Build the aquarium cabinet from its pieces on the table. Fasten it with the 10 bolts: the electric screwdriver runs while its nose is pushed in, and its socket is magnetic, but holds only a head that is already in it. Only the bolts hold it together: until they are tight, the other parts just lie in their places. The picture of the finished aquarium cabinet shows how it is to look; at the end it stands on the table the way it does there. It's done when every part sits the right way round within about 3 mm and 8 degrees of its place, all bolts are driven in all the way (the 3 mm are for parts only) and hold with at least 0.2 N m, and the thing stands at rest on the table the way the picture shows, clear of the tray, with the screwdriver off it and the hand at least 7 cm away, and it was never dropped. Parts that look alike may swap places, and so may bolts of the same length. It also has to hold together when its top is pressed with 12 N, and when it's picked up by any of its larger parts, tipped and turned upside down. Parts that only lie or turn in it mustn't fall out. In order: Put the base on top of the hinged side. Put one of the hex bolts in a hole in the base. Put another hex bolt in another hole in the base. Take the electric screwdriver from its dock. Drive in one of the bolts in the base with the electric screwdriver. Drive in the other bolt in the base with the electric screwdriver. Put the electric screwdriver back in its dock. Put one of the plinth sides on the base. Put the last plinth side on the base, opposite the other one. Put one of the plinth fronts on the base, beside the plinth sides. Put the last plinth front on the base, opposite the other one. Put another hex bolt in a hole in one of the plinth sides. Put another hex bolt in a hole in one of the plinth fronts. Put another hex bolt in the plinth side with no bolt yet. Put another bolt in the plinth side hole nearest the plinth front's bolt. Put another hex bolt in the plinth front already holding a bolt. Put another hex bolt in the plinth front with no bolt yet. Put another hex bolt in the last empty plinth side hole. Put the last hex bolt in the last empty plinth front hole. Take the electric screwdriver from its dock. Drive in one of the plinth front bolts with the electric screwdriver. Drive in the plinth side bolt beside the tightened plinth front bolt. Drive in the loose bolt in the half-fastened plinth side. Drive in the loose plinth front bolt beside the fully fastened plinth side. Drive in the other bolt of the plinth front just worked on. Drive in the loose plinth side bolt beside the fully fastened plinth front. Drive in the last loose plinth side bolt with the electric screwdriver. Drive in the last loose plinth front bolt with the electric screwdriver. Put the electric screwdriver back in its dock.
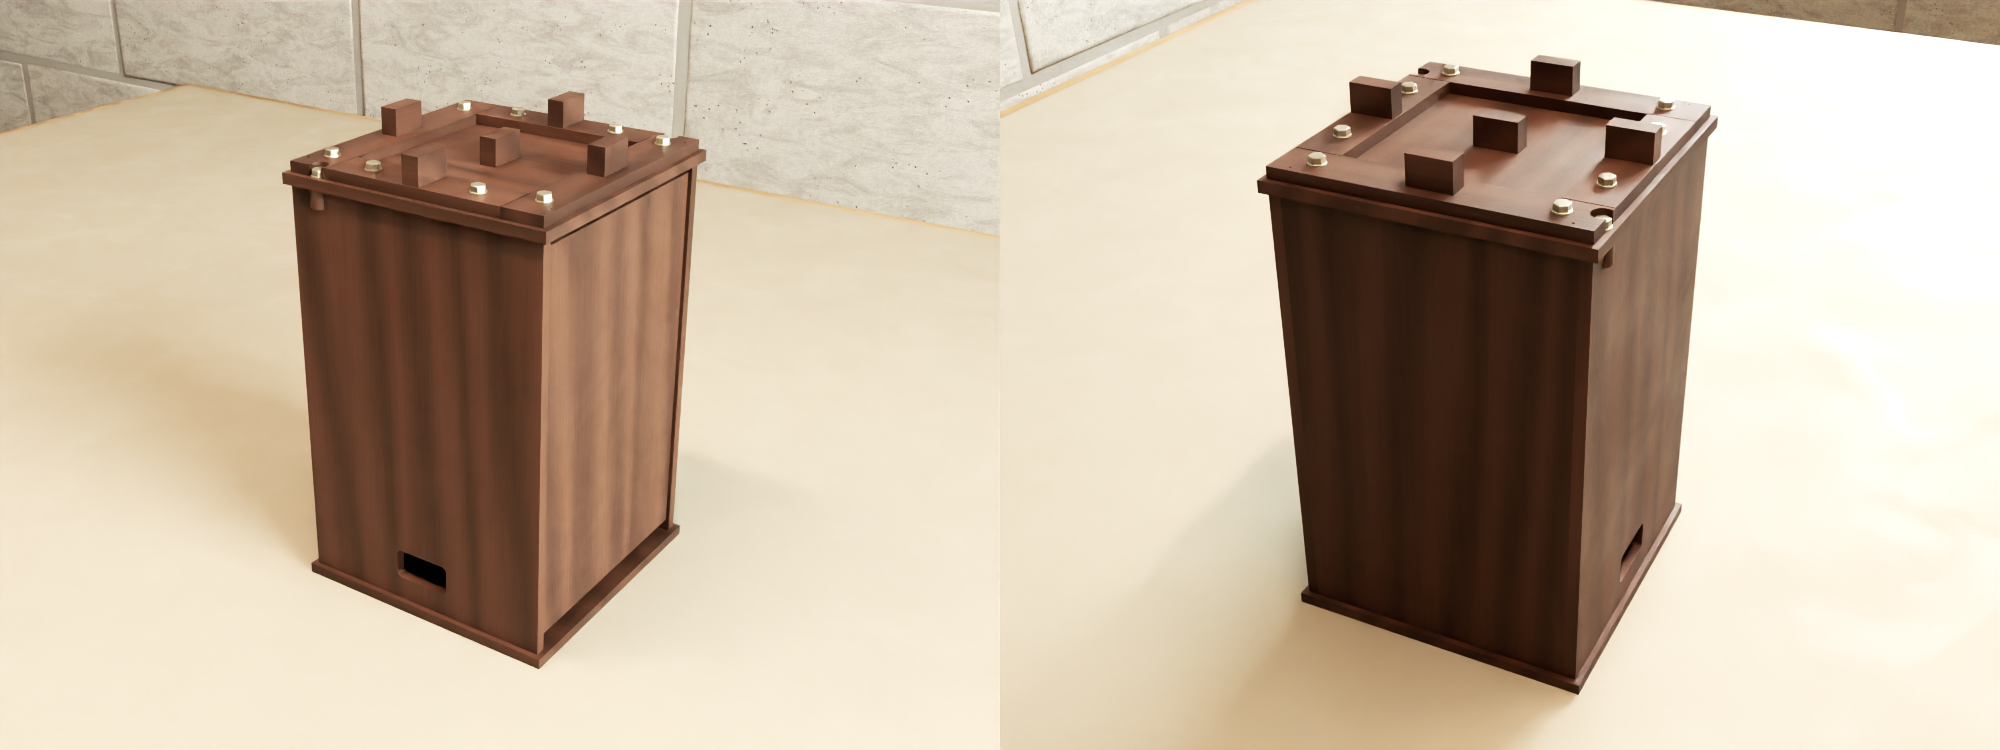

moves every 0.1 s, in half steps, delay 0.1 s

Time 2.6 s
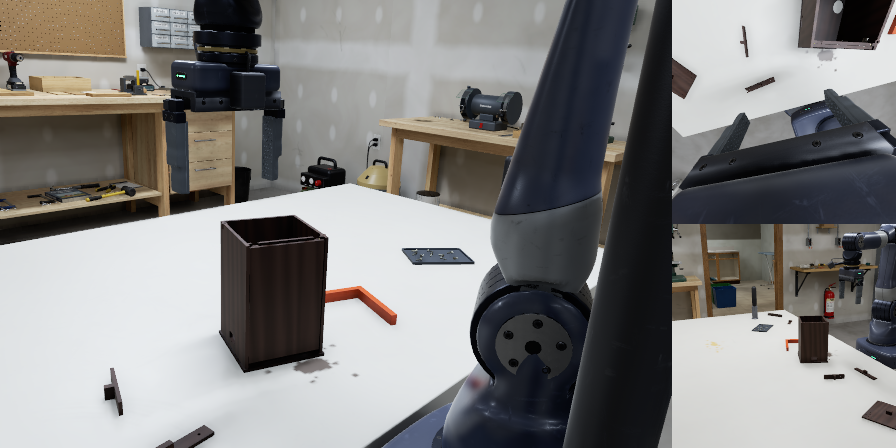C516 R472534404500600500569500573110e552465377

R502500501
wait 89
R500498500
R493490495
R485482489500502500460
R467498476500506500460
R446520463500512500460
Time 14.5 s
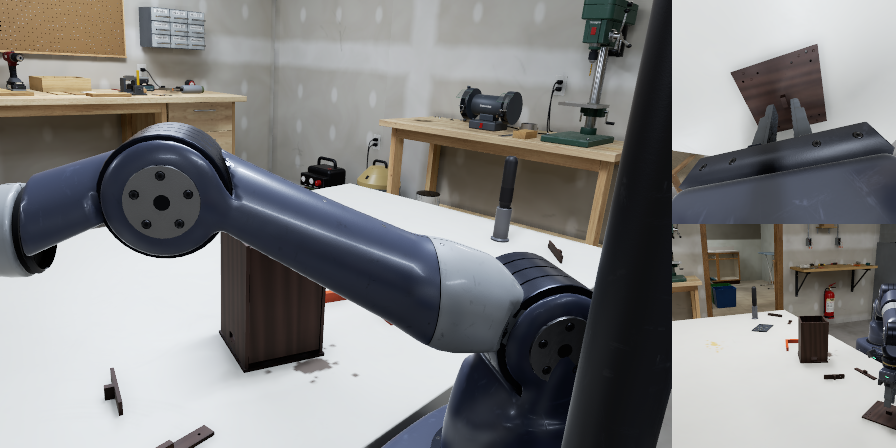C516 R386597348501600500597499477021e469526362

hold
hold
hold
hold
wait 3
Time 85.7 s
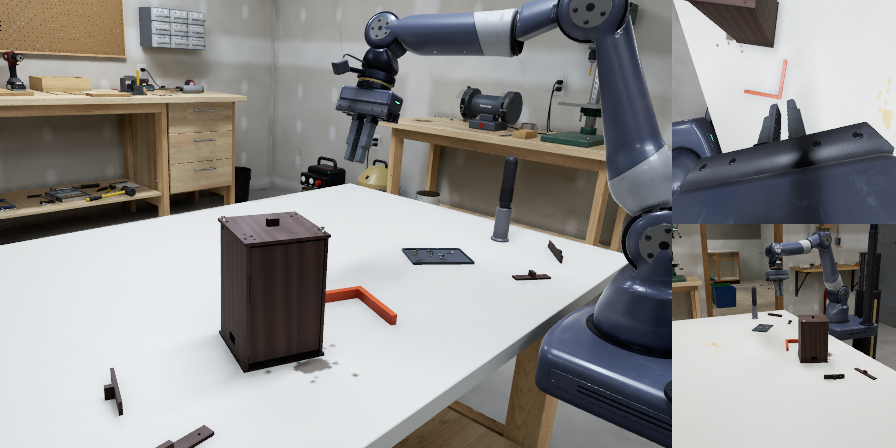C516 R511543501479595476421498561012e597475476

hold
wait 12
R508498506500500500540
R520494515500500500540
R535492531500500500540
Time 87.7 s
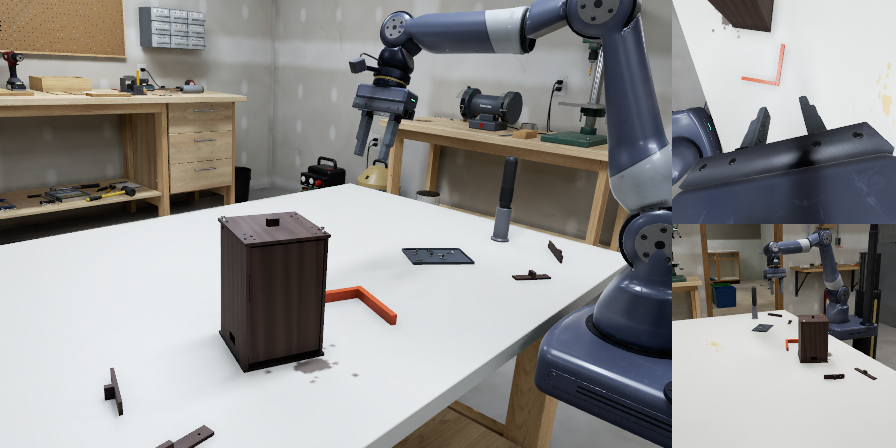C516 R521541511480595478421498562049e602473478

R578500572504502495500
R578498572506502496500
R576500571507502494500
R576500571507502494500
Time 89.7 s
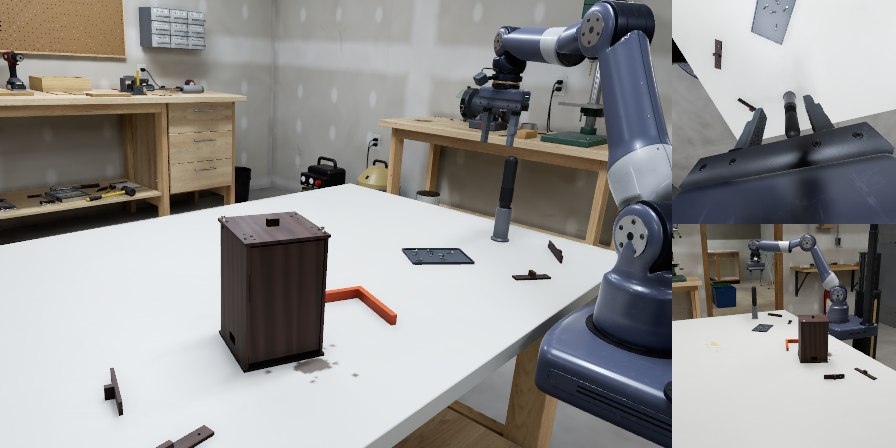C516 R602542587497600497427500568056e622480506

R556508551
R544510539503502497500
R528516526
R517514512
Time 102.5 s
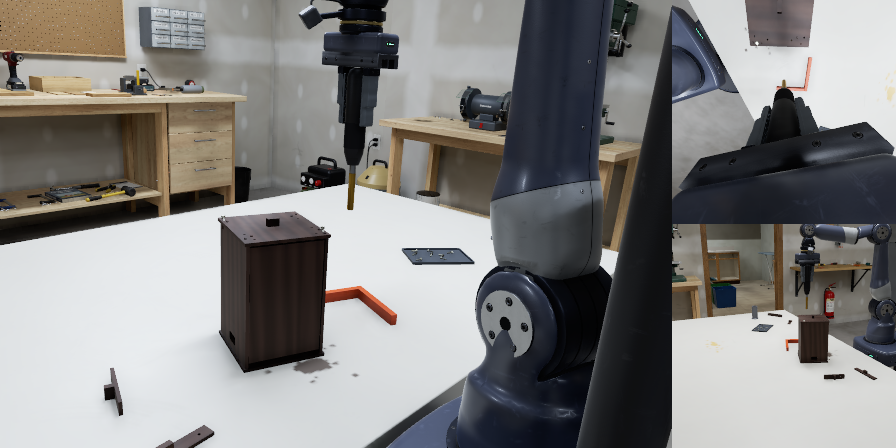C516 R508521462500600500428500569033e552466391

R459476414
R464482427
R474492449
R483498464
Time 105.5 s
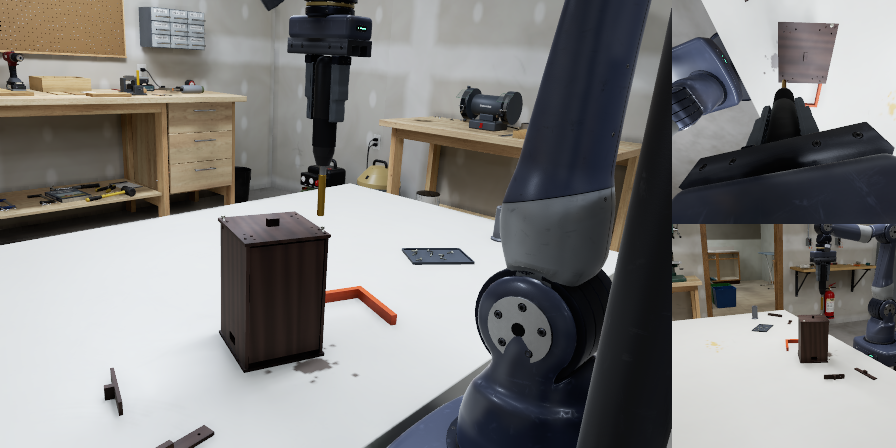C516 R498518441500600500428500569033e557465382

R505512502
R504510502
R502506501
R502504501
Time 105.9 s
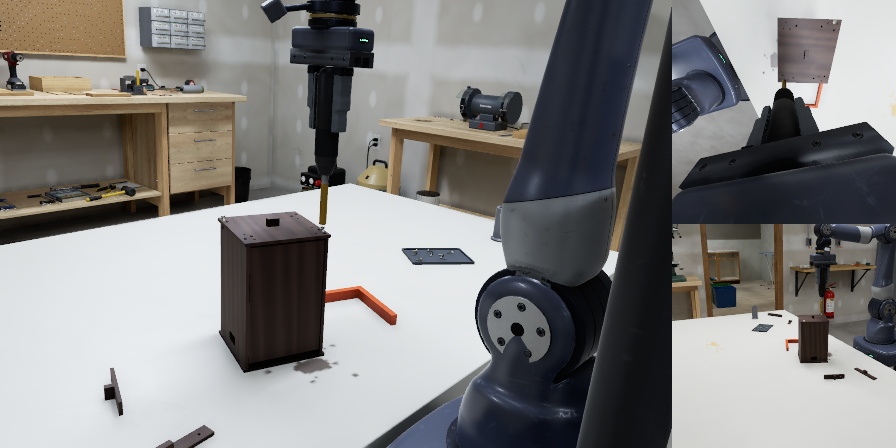C516 R499522442500600500428500569033e557465381

hold
R502500501
hold
R501498498
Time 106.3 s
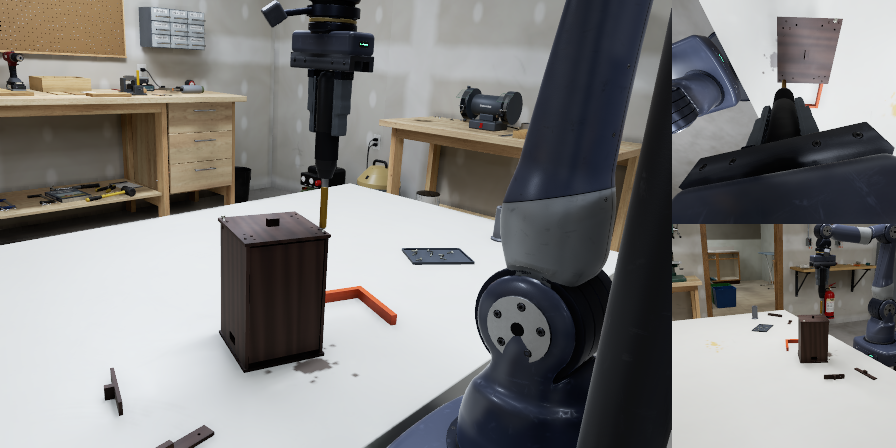C516 R499523442500600500428500569033e557465381

R501498498
hold
hold
R500500500
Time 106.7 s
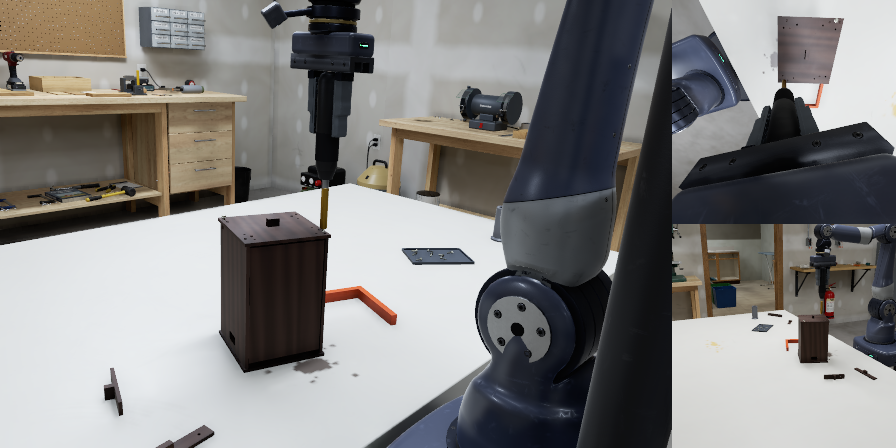C516 R499523442500600500428500569033e558465381

hold
hold
R502504501
R502506501
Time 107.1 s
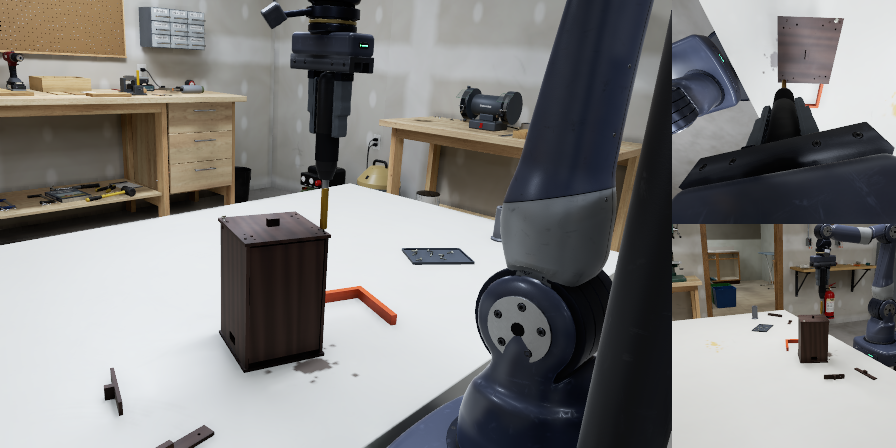C516 R499523442500600500428500569033e557465381

R500508500
R500508500
R500508500
R500510500
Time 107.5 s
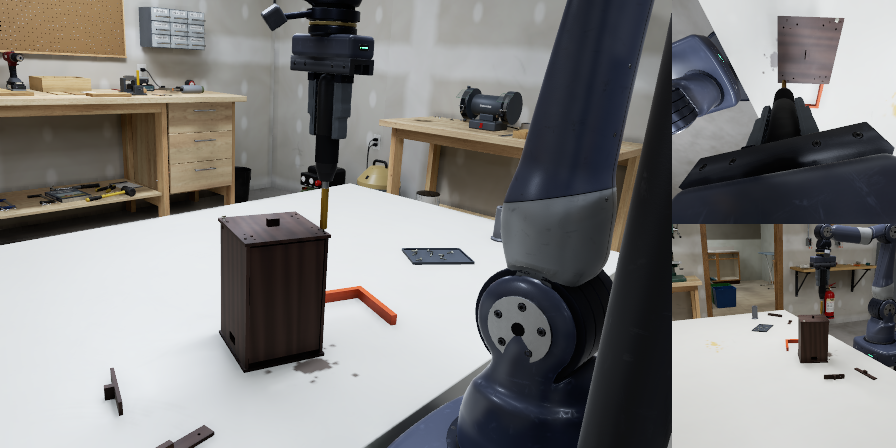C516 R499524442500600500428500569033e558465381

R500510500
R500510500
hold
R502510501
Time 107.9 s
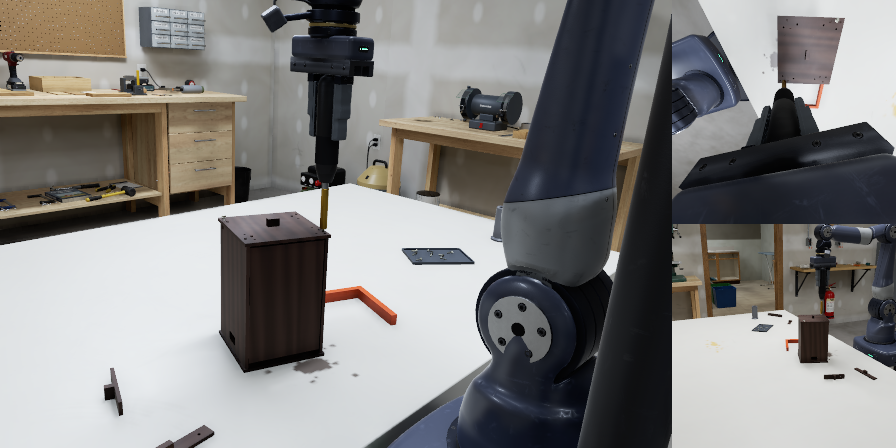C516 R499524442500600500428500569033e558465381

R500512500
hold
hold
hold
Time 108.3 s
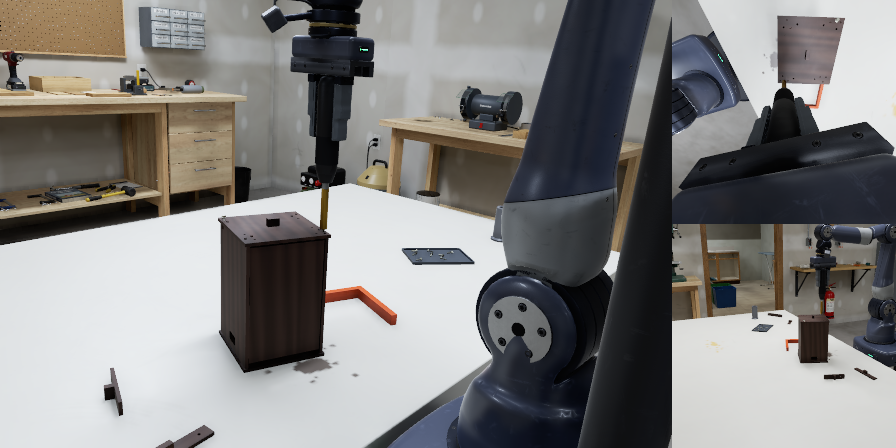C516 R499524442500600500428500569033e558465381

hold
hold
hold
hold
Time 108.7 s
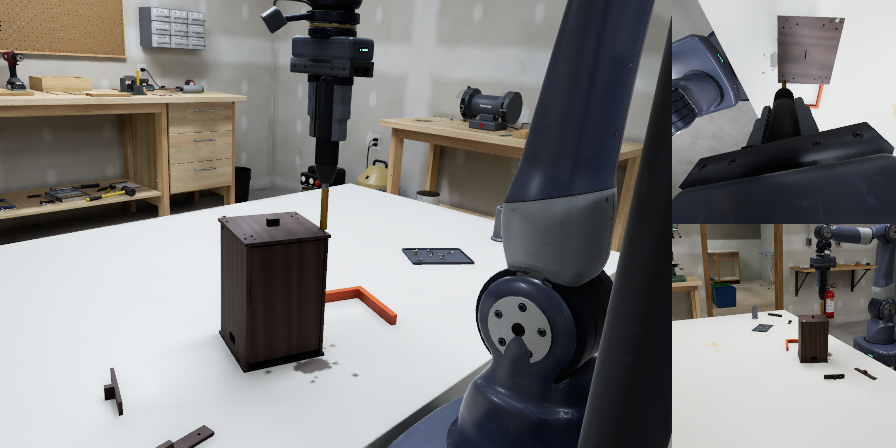C516 R499524442500600500428500569033e558465381

hold
hold
R502514501
R502520501
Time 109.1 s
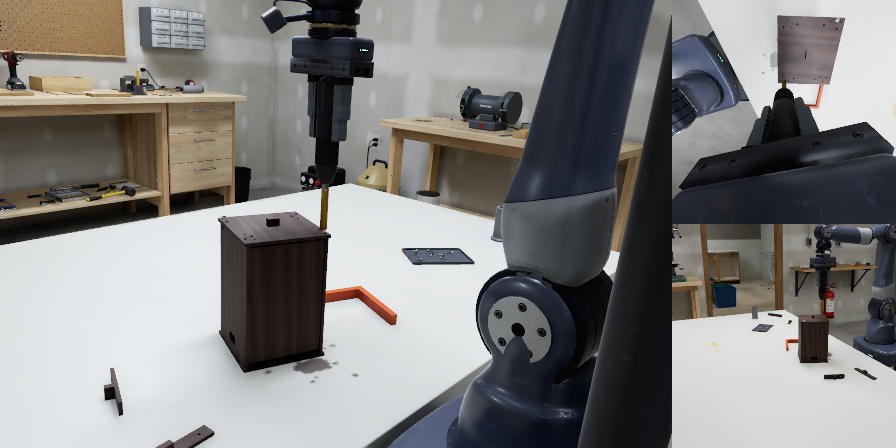C516 R499524442500600500428500569033e558465381

R500524500
R499526502
R499526502
R499528502
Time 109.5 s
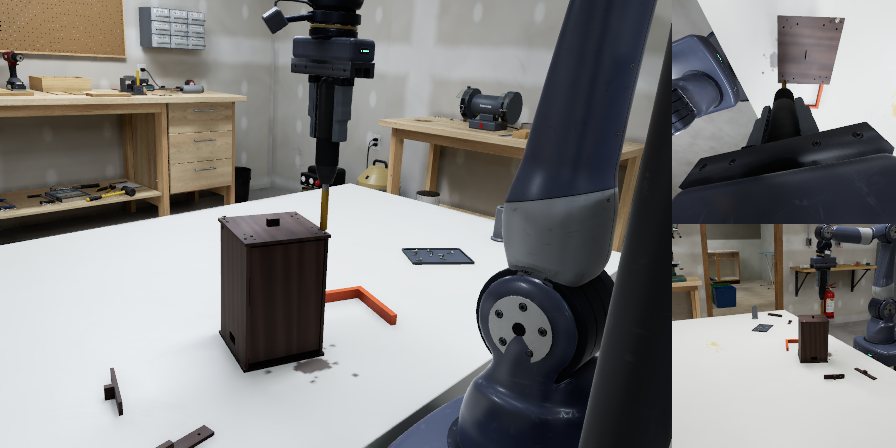C516 R499525442500600501428500569033e558465381

hold
hold
hold
hold
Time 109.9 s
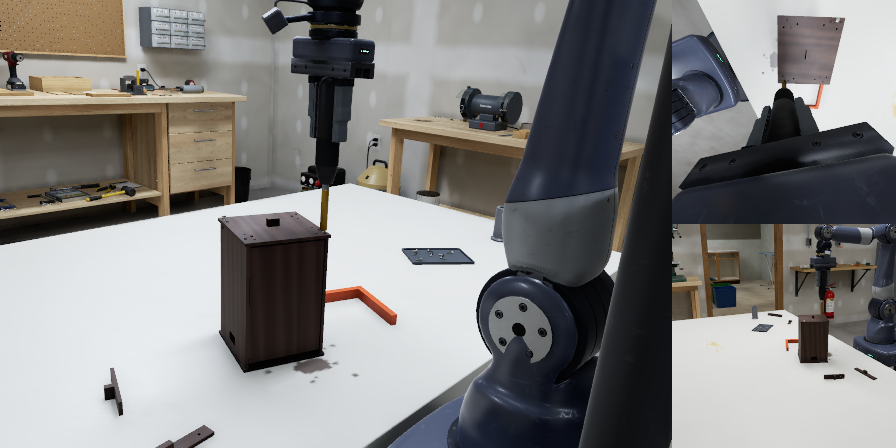C516 R499525442500600500428500569033e558465381

hold
hold
R499528502
hold
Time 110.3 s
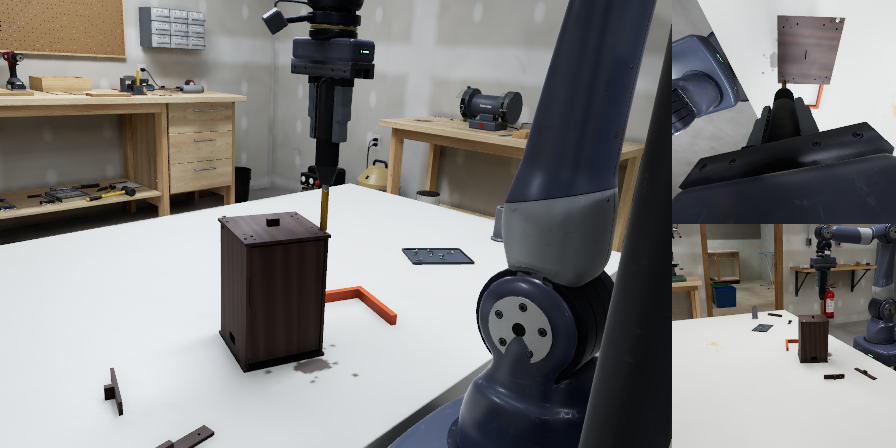C516 R499525442500600500428500569033e558465381

hold
hold
hold
R499528502
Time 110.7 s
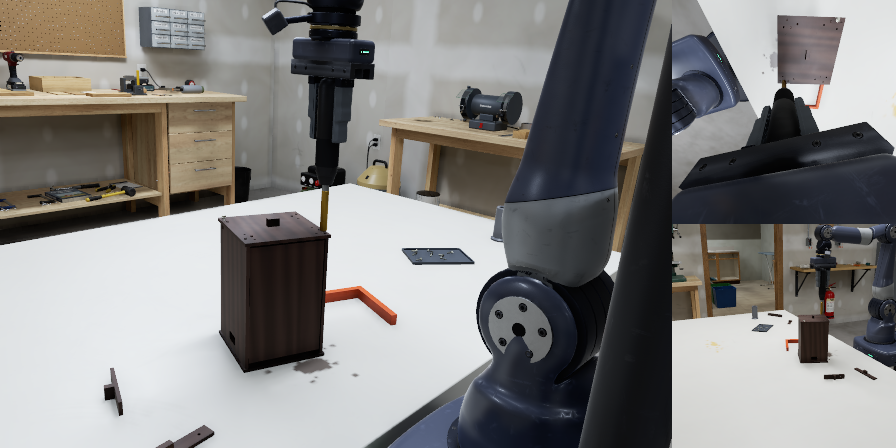C516 R499525442500600500428500569033e558465381

hold
hold
R499528502
hold
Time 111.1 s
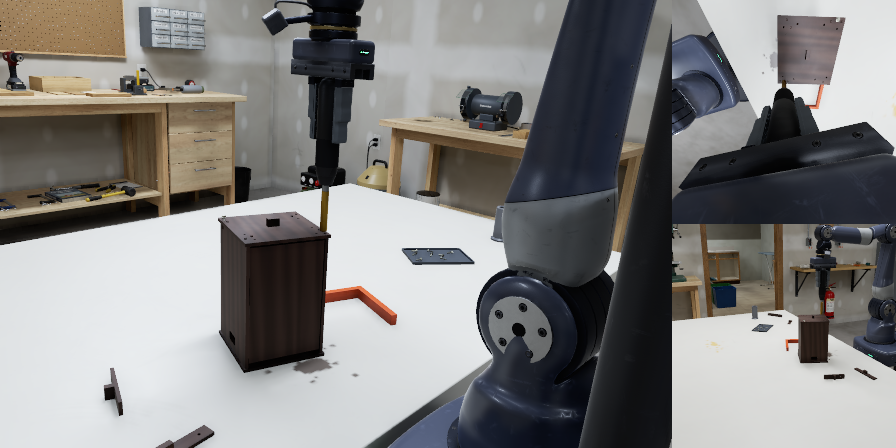C516 R499525442500600500428500569033e558465381

hold
R499528502
hold
hold
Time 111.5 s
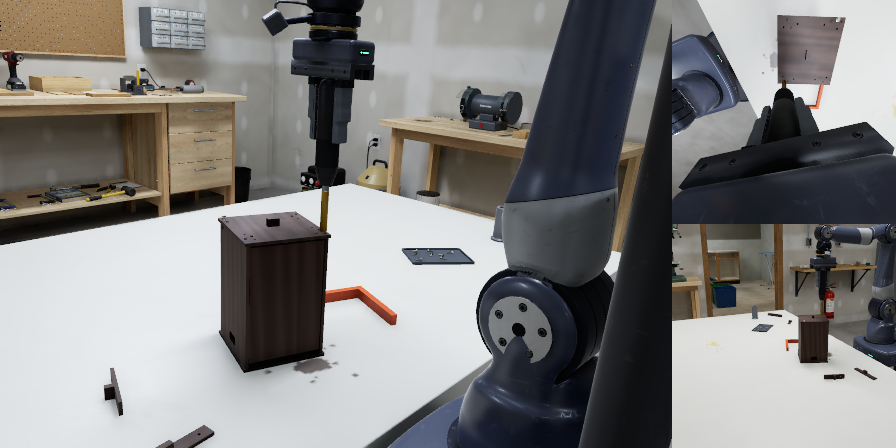C516 R499525442500600500428500569033e558465381

R499528502
hold
hold
hold
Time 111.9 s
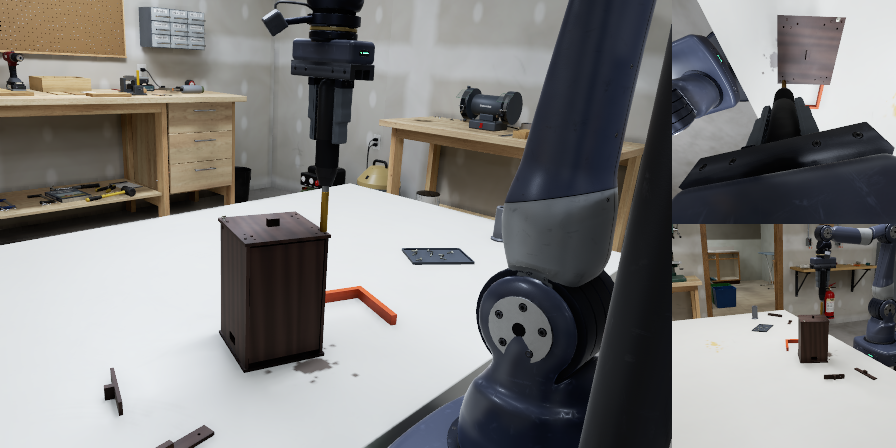C516 R499525442500600500428500569033e558465381

hold
hold
hold
hold
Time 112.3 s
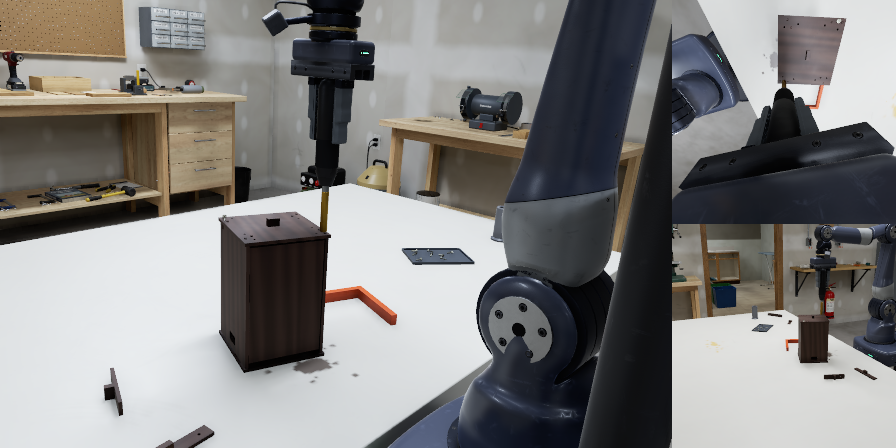C516 R499525442500600500428500569033e558465381

hold
hold
hold
hold
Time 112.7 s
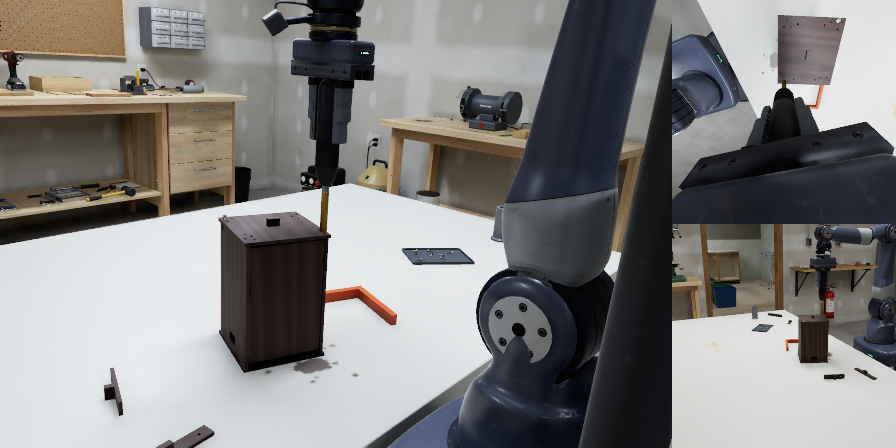C516 R499525442500600500428500569033e558465381

R499522502500498500500
R499506502500494500500
R499482502500492500500
R499454502500494500500
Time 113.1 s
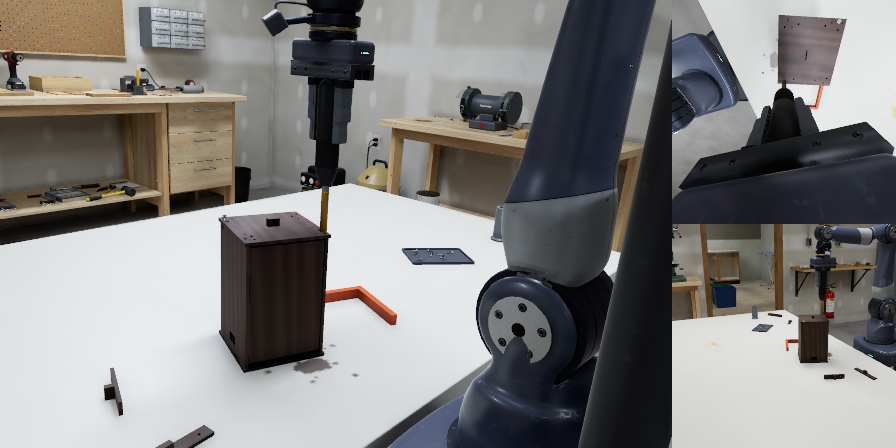C516 R499525442500600500427500568033e558466381

R500444500
R501458498500498500500
R488478503
R459488508500500500500
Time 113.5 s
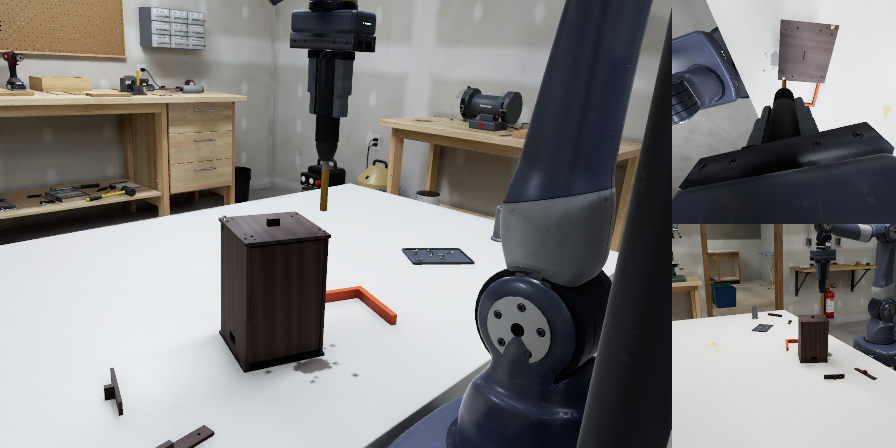C516 R499516442500600500425500566033e557466382

R431492513500502500500
R412496516500504500500
R404498519499504502500
R402502518499504502500
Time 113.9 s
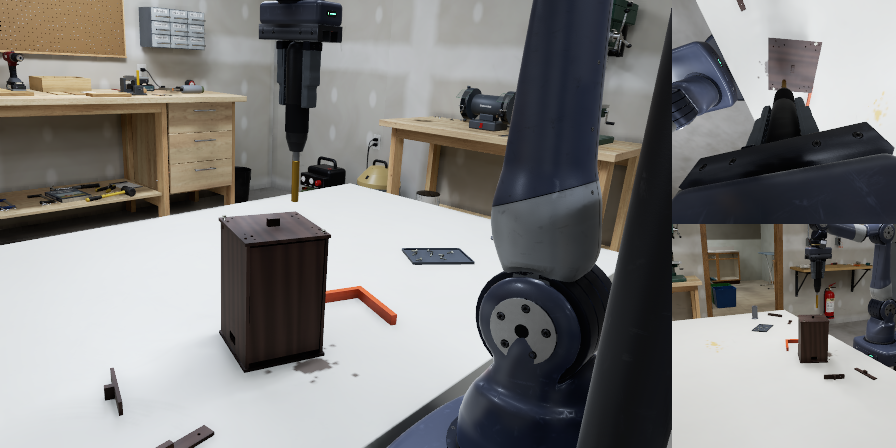C516 R485514444501600500425500567033e548466389

R408504516499504502500
R420502513500504500500
R438504512
R460510506
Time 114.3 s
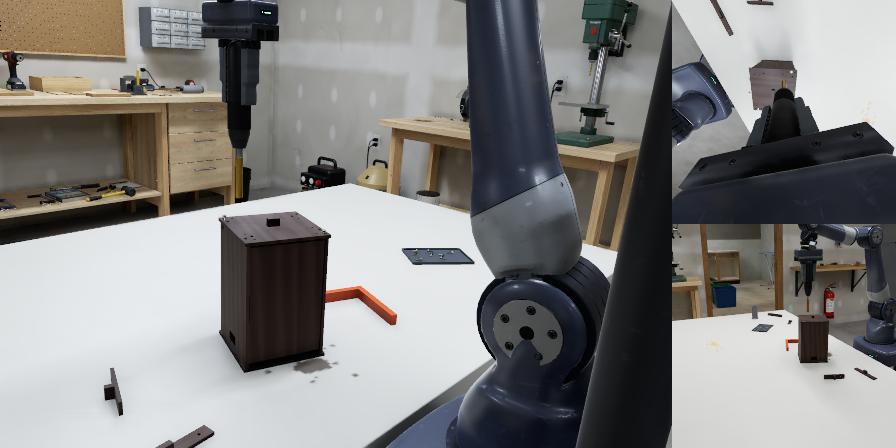C516 R465515448501600500427501569033e533471399

R481510503
R494504499
hold
R503496499
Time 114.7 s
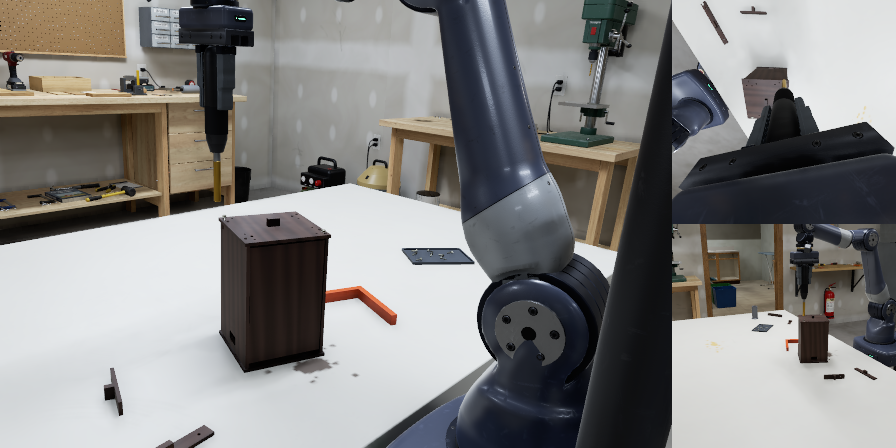C516 R459517449500600500428500569033e528473402

hold
hold
hold
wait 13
R506502501
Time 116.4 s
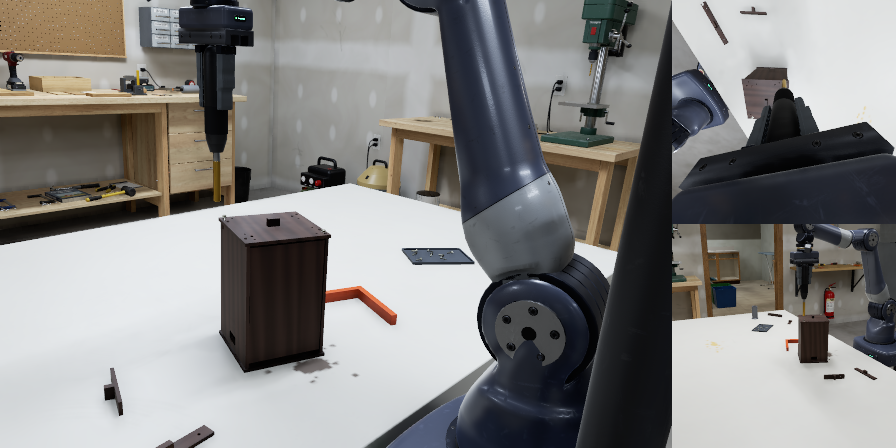C516 R459517449500600500428500569033e528473402

R510508502
R512510503501502503500
R513512501
R511512500
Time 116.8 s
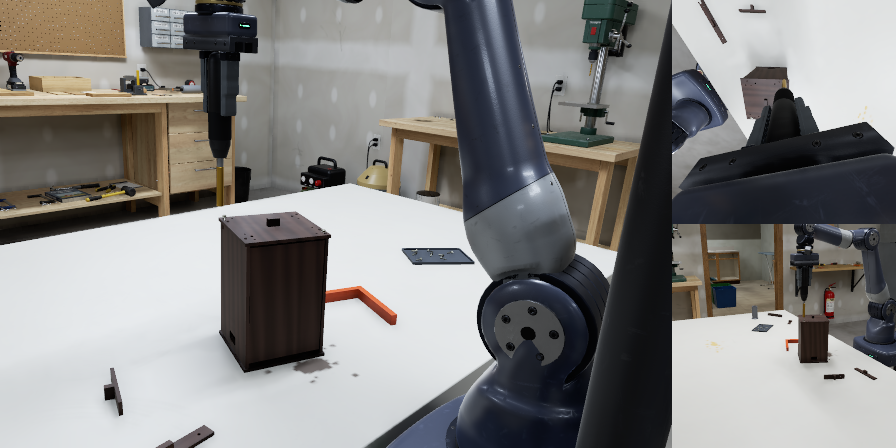C516 R461519449499600500428499570033e529473401

R508512501
R506508501
R503502499
R503500499
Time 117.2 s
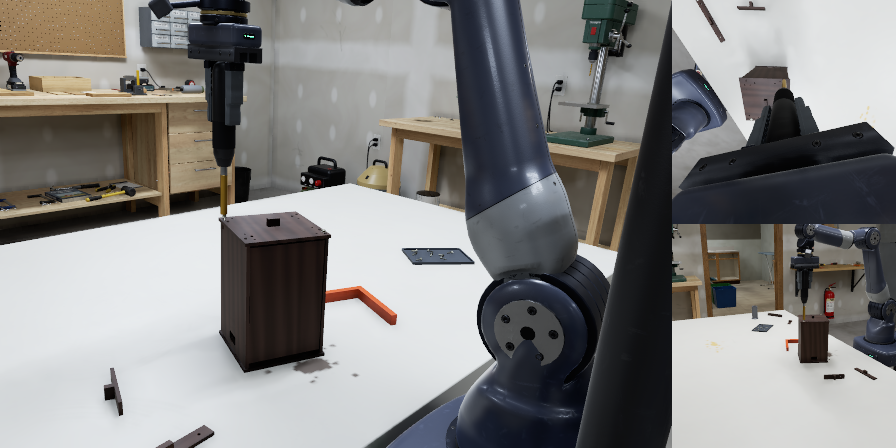C516 R462522450499600500428499570033e531472400

R502500501
R502500501
hold
R504500500
